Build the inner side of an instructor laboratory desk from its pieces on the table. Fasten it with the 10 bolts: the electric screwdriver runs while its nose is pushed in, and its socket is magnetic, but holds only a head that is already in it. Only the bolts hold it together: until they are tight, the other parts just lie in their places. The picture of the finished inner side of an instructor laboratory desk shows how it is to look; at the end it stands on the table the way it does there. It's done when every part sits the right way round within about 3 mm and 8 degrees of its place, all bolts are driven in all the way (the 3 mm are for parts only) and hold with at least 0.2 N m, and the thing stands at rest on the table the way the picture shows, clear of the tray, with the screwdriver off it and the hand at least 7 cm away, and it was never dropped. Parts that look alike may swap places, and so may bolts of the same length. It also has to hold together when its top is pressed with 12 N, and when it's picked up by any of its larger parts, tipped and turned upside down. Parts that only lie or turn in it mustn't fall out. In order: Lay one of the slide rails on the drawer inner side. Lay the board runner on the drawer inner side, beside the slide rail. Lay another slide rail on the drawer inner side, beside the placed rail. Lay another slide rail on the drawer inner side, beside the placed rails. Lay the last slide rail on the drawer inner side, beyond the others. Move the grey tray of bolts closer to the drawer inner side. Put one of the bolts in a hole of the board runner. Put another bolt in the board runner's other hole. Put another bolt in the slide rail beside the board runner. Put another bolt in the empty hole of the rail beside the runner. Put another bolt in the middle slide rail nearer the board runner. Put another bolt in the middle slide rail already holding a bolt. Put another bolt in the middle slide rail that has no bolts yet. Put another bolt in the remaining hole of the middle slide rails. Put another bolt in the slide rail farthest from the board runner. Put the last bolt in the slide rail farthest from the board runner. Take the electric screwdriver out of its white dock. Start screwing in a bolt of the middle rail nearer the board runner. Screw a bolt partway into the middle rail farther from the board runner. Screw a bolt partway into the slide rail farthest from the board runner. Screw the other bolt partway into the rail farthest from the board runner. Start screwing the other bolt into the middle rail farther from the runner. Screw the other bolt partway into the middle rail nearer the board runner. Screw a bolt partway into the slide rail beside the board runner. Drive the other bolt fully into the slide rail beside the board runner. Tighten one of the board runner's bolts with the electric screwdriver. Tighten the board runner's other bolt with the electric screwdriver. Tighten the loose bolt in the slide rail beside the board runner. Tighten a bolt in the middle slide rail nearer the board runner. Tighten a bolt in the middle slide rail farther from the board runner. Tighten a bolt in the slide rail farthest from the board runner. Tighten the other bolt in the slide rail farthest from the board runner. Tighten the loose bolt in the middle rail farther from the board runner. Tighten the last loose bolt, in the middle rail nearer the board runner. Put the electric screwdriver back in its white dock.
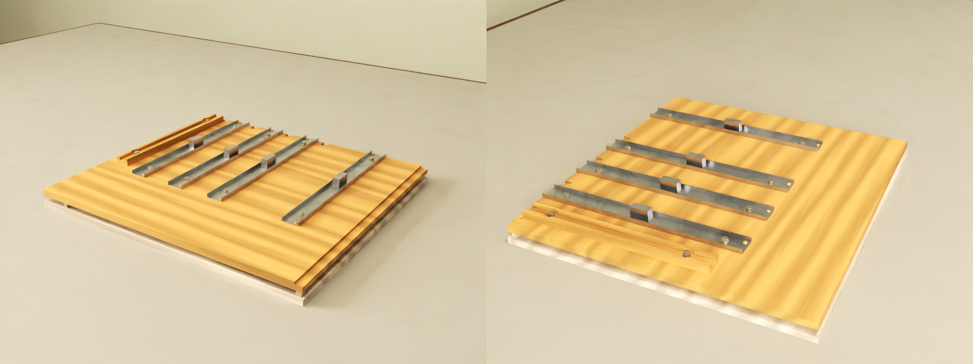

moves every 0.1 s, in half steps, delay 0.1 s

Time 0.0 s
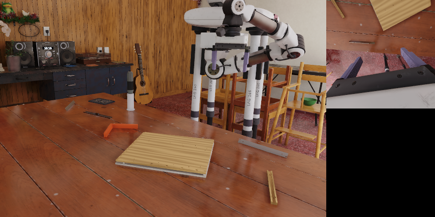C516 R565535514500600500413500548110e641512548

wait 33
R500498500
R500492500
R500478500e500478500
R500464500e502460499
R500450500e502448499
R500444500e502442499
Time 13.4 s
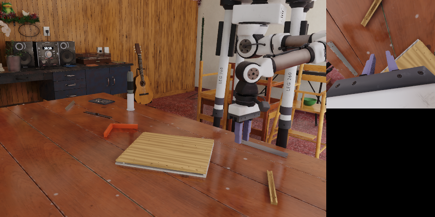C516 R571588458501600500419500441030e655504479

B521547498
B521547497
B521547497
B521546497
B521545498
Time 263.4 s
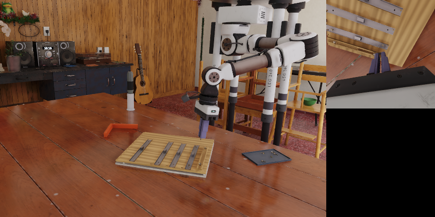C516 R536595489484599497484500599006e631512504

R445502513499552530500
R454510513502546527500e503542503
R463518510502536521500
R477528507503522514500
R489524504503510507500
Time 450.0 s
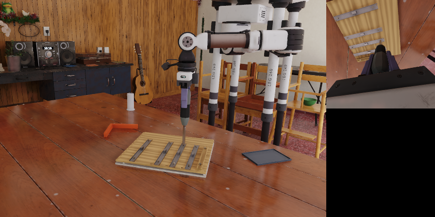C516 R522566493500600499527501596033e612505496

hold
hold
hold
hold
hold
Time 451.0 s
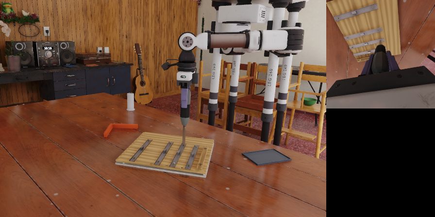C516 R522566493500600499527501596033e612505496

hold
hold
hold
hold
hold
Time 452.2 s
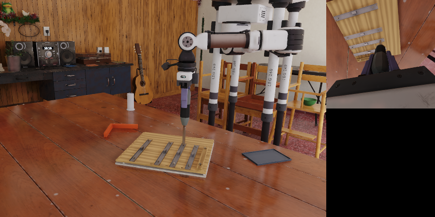C516 R522566493500600499527501596033e612505496

hold
hold
hold
hold
hold
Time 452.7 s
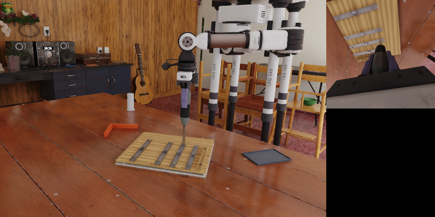C516 R522566493500600499527501596033e612505496

hold
hold
hold
hold
hold
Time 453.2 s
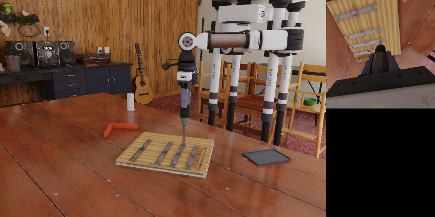C516 R522566493500600499527501596033e612505496

hold
hold
hold
hold
hold
hold
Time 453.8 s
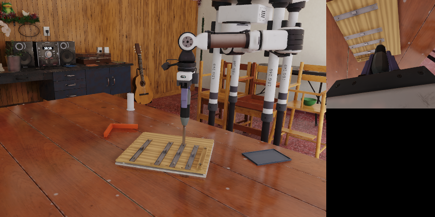C516 R522566493500600499527501596033e612505496

hold
hold
hold
hold
hold
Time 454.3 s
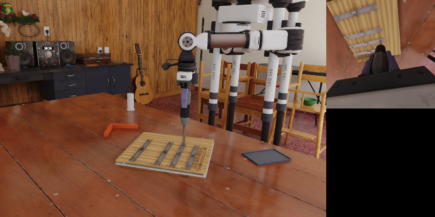C516 R522566493500600499527501596033e612505496

hold
hold
hold
hold
hold
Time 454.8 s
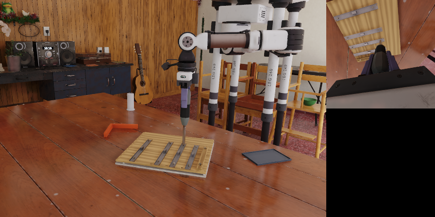C516 R522566493500600499527501596033e612505496

hold
hold
hold
hold
hold
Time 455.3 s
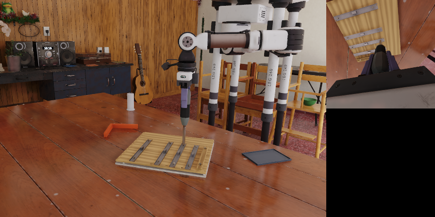C516 R522566493500600499527501596033e612505496

hold
hold
hold
hold
hold
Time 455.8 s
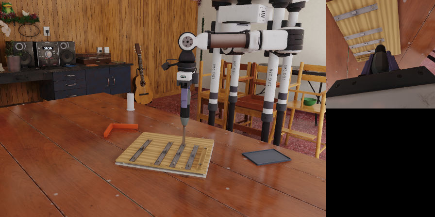C516 R522566493500600499527501596033e612505496

hold
hold
hold
hold
hold
hold
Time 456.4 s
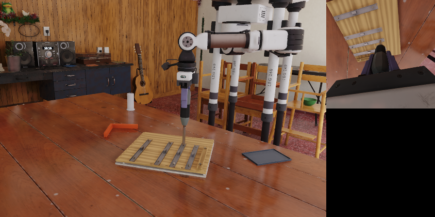C516 R522566493500600499527501596033e612505496

hold
hold
hold
hold
hold
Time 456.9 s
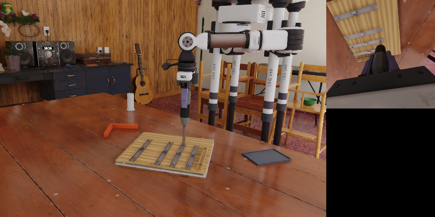C516 R522566493500600499527501596033e612505496

hold
hold
hold
hold
hold
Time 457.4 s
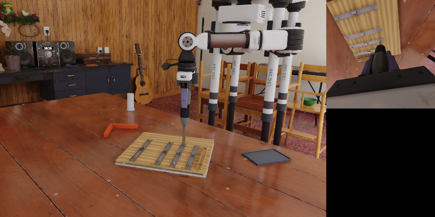C516 R522566493500600499527501596033e612505496

hold
hold
hold
hold
hold
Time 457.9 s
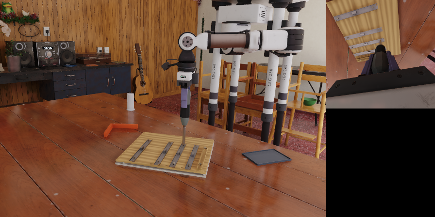C516 R522566493500600499527501596033e612505496

hold
hold
hold
hold
hold
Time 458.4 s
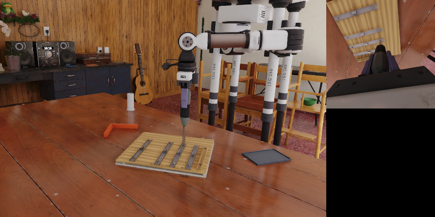C516 R522566493500600499527501596033e612505496

R500504500
R500498500
R500494500
R500494500
R500494500
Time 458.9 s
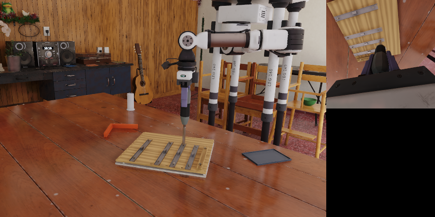C516 R522565493500600500527500596033e612505496

hold
hold
hold
hold
hold
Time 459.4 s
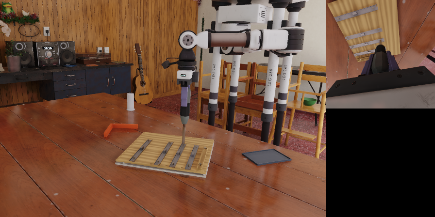C516 R522565493500600500527500596033e612504496

hold
hold
hold
hold
hold
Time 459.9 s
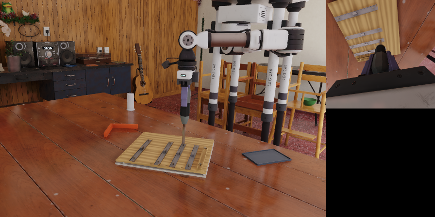C516 R522565493500600500527500596033e612504496

hold
hold
hold
hold
hold
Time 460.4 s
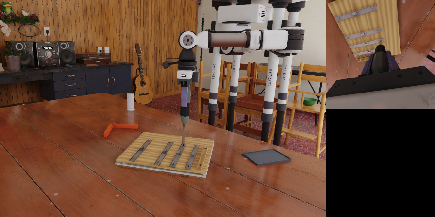C516 R522565493500600500527500596033e612505496

hold
hold
hold
hold
hold
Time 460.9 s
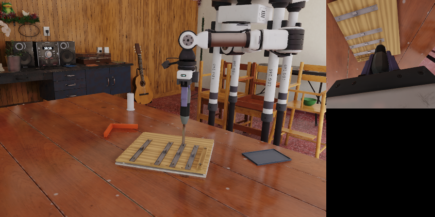C516 R522565493500600500527500596033e612505496

hold
hold
hold
hold
hold
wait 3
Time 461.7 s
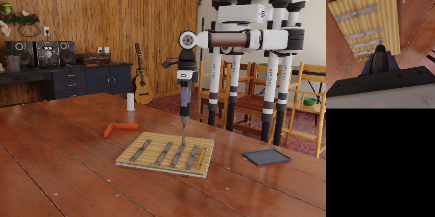C516 R522565493500600500527500596033e612505496

hold
hold
hold
hold
hold
hold
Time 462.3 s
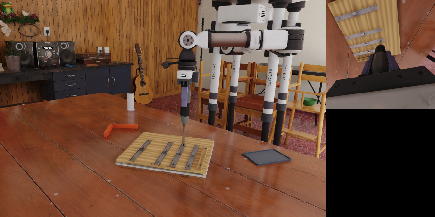C516 R522565493500600500527500596033e612505496

hold
hold
hold
hold
hold
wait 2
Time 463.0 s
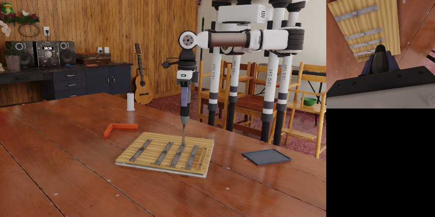C516 R522565493500600500527500596033e612505496

hold
hold
hold
hold
hold
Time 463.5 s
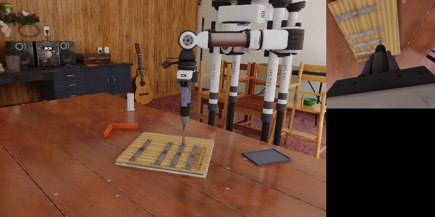C516 R522565493500600500527500596033e612505496

R501500502
hold
R500500500
hold
R500500500
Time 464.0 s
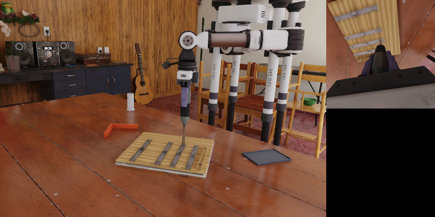C516 R522565493500600500527500596033e612505496

hold
hold
hold
hold
hold
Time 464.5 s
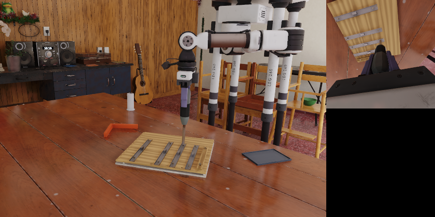C516 R522565493500600500527500596033e612505496

hold
hold
hold
hold
hold
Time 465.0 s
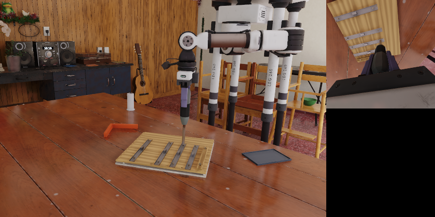C516 R522565493500600500527500596033e612505496

hold
hold
hold
hold
hold
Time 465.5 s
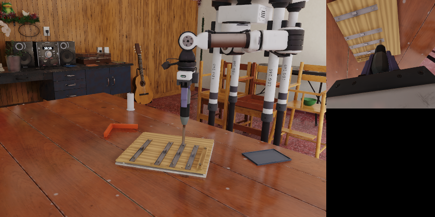C516 R522565493500600500527500596033e612505496

hold
hold
hold
hold
hold
hold
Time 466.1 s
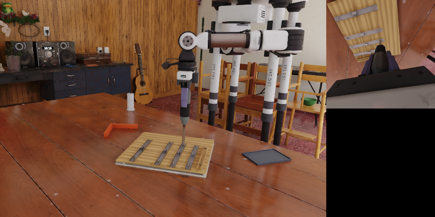C516 R522565493500600500527500596033e612505496

hold
hold
hold
hold
hold
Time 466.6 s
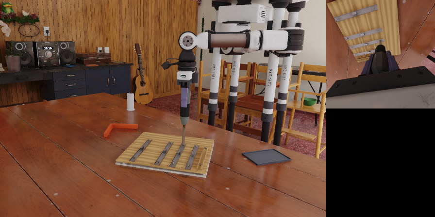C516 R522565493500600500527500596033e612505496

hold
hold
hold
hold
hold
hold
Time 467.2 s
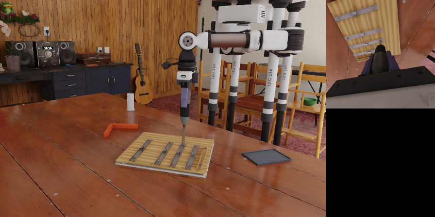C516 R522565493500600500527500596033e612505496

hold
hold
hold
hold
hold
hold
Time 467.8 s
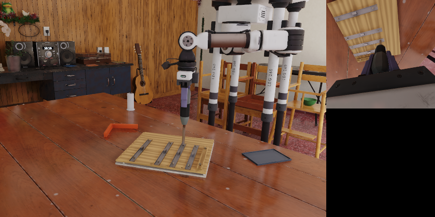C516 R522565493500600500527500596033e612505496

hold
hold
hold
hold
R502498499
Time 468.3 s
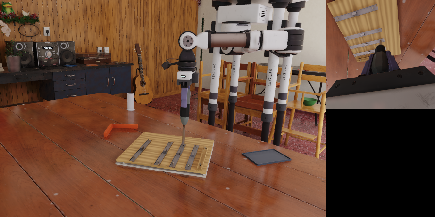C516 R522565493500600500527500596033e612505496

R502500499
R502502499
R502504499
R502508499
R500510500
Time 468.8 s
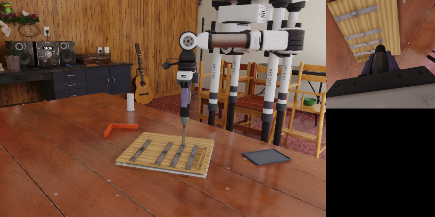C516 R522566493499600500527500596033e613505496

R500508500
hold
hold
R502506499
hold
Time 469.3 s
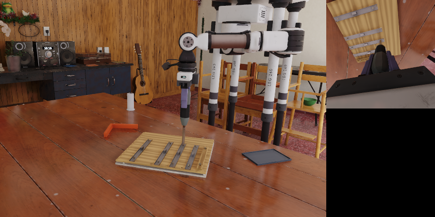C516 R522566493500600500527500596033e613506496

hold
hold
hold
hold
hold
